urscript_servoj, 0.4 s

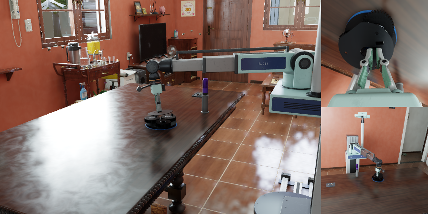R joints -19 88 137 140 6 -95 163, 715 253 84, -15 5 -99, 57 -81 -13, 8. Torso joints 605. Base. Camera -27 1755 578, 42 -86 -28, -90 -43 -2
servoj([-0.3290, 1.5360, 0.137, 0.140, 0.1064, -1.6603, 2.8520])
rq_move(233)
set_torso([0.605])
set_base([0.000, 0.000, 0.0000])

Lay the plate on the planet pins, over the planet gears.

servoj([-0.3266, 1.5298, 0.138, 0.140, 0.1077, -1.6556, 2.8491])
rq_move(254)
set_base([0.000, 0.000, 0.0004])
